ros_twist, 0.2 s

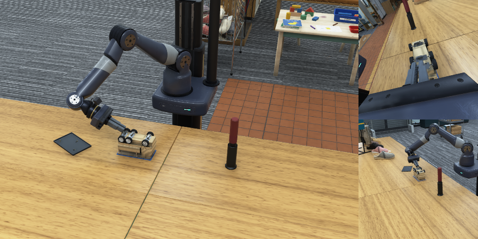R 553 -98 105, 0 90 -44, 100 0 0, 6. Base. Camera 2003 548 1120, -82 -23 -53, -27 96 1

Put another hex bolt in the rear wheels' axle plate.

twist: {linear: {x: 0.000, y: 0.000, z: -0.010}, angular: {x: 0.00, y: 0.00, z: 0.00}}
gripper: {position: 0.000}
cmd_vel: {linear: {x: 0.000, y: 0.000}, angular: {z: 0.00}}
